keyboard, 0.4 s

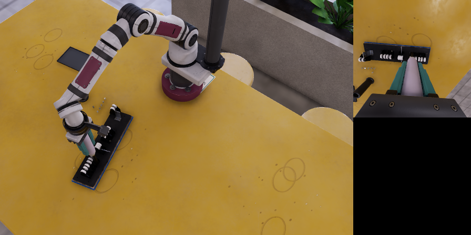R -279 965 474, -1 100 1, -37 1 -93, 29. Camera 1875, 0 85 52, 100 0 0

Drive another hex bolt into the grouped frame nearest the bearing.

> x29
